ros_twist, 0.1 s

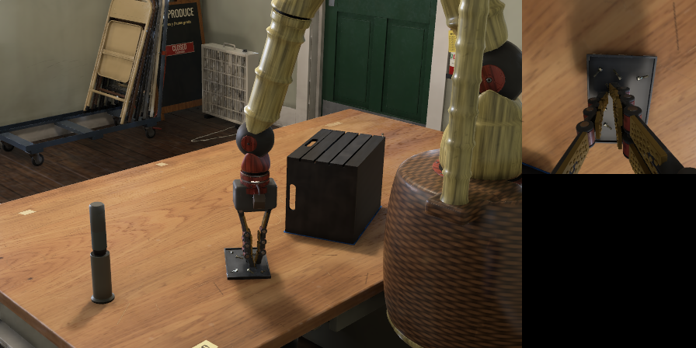R 453 206 28, 0 0 -100, 57 82 0, 11. Base. Camera -644 1264 778, 67 -66 -34, -70 -72 1

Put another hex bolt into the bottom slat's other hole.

twist: {linear: {x: -0.003, y: -0.005, z: 0.066}, angular: {x: 0.00, y: 0.00, z: 0.00}}
gripper: {position: 0.011}
cmd_vel: {linear: {x: 0.000, y: 0.000}, angular: {z: 0.00}}
